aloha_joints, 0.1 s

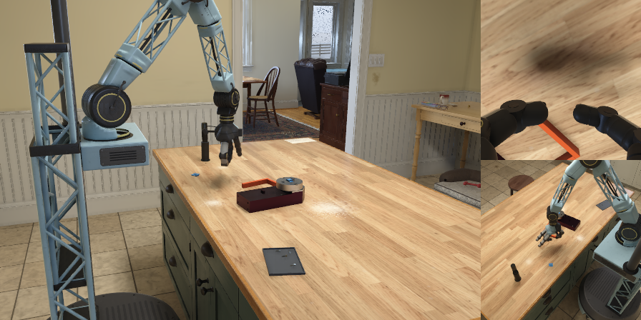R joints -11 34 13 126 -20 22 -20, 537 195 849, 0 0 -100, 50 87 0, 28, tips 0 -27 157, 30 125 157, 0 24 160, -30 125 157. Torso joints 506. Camera -14 -1526 1362, 32 91 -26, 94 -33 0
[-0.194, 0.590, 0.227, 2.196, -0.342, 0.385, -0.346, 0.18, 0.000, -0.027, 0.157, 0.030, 0.125, 0.157, 0.000, 0.024, 0.160, -0.030, 0.125, 0.157, 0.506]

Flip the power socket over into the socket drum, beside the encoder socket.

[-0.326, 0.591, 0.186, 2.213, -0.302, 0.358, -0.189, 0.18, 0.000, -0.027, 0.157, 0.030, 0.125, 0.157, 0.000, 0.025, 0.160, -0.030, 0.124, 0.157, 0.506]
